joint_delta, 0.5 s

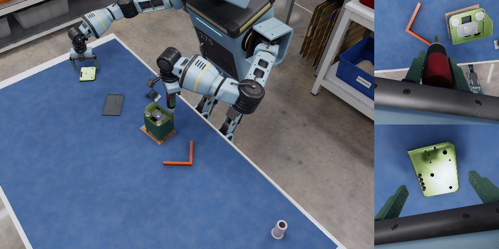R joints 85 51 -75 49 -99 76 120, 554 -538 60, 0 0 -100, -84 54 0, 108. L joints 115 35 -80 102 -84 102 47, 476 155 324, 0 0 -100, -34 -94 0, 37. Torso joints 459. Base. Camera 1018 918 1329, -40 -48 -78, -78 63 1

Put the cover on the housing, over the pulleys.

R481471499446502478480493 L501500501500501501500490 B500500500
